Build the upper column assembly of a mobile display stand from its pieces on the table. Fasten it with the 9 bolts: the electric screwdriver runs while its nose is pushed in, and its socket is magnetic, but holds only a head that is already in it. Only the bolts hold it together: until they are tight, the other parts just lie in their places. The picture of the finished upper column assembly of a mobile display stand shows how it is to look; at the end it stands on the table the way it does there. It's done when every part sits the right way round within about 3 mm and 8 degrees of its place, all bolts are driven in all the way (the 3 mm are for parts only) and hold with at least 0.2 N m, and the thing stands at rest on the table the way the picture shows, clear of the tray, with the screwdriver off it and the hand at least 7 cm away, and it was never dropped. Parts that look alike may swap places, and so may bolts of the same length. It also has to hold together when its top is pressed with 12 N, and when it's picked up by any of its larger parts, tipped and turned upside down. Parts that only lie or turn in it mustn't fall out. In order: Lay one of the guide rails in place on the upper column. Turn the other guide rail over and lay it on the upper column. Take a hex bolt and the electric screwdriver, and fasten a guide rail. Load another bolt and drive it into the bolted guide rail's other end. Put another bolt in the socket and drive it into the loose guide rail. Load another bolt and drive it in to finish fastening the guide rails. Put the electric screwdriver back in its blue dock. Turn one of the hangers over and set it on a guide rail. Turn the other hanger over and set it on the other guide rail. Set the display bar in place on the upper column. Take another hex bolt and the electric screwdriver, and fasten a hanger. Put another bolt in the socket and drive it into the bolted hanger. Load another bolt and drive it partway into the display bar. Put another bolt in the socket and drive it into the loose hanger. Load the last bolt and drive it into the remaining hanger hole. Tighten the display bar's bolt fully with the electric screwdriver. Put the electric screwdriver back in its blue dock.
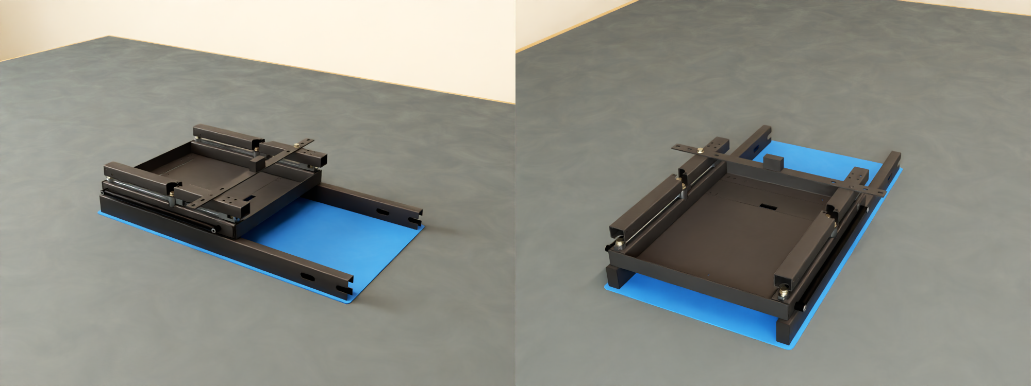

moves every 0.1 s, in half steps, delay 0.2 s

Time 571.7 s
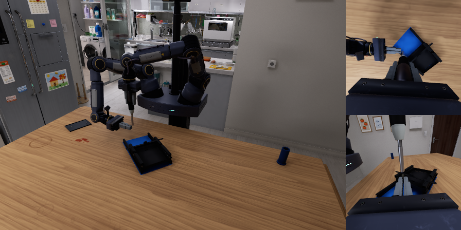C528 R445651498592509463463499407002e391572548 L448613497500600500593500462032e524537504

L488500508
L493502504
L501502502
L504504501e500508492
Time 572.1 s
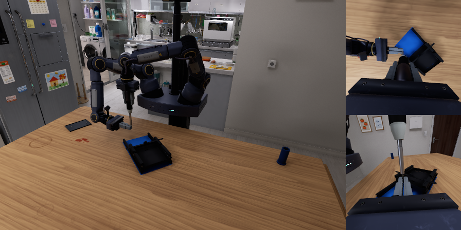C528 R445651498592509463463499407002e391572548 L444613498500600500593500462032e521538505

L504504501
L504504501
L505506503
L505508503
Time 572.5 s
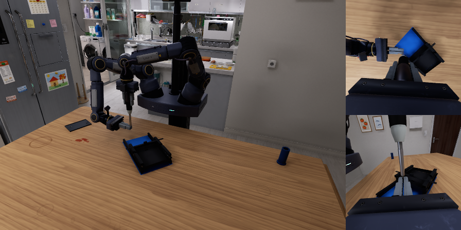C528 R445651498592510463463499407002e391572548 L444614498500600500593500462032e522539504

L502508501
R502496499500500500509 L502506501
hold
hold
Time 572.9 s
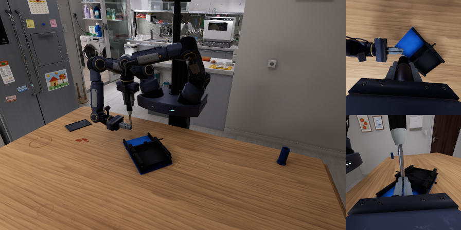C528 R445651498592510463463499407003e391572548 L445616498500600500593500462032e522539504

hold
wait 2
L503498503
L503496503
L503496503
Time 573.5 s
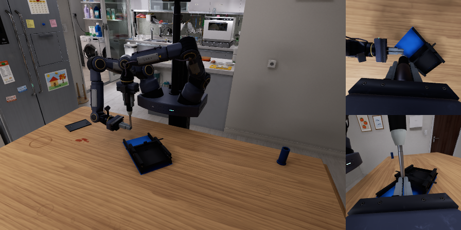C528 R445651498592510463463499407003e392572547 L445616498500600500593500462032e522539504

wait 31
R502498501500500500515
R502498501500500500510
hold
hold
hold
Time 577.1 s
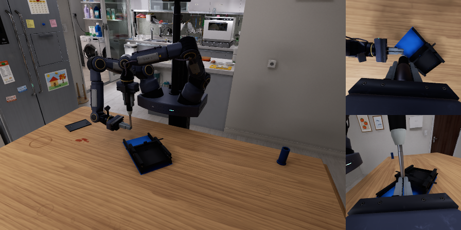C528 R445651498592510463463499407003e392572547 L445615498500600499593500462032e522539504

R495498504 L501496496
R486496508 L501494489
R467496515502502499500 L501496475
R452496522504502501496 L502498462
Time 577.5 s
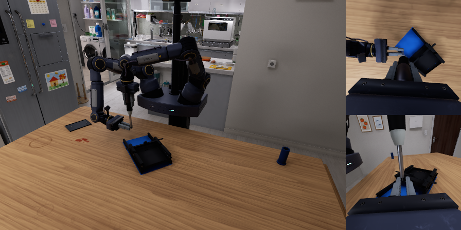C528 R444651499592510463463499407013e391572548 L445615498500600500593500462032e521540503

R435500526518504503500 L501502444
R425504529533510507500 L500508434
R416510534549516511500 L503518429
R411514537562518514500 L503524431
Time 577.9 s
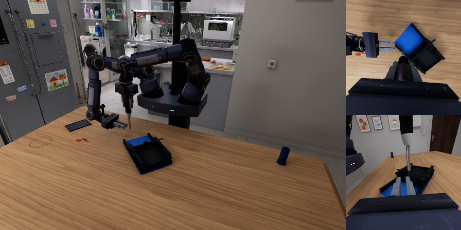C528 R435651502592513462461504408010e389570551 L444616491500600500593500462032e521542502

R409516540568520514500 L502524441
R407518540571522516500 L503522451e491534482
R408520542568526514500 L502516468498500501500
R410518542566530515500 L501510483
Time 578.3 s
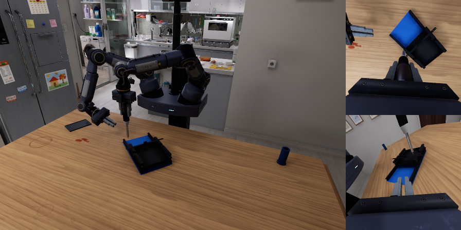C528 R416654509585537461449536422007e391561555 L444621476500600501593500462032e519548498

R404514543563538518500e523478487 L502502493
R405512541558542521500
R399514541556546522500
R399516541556548522500
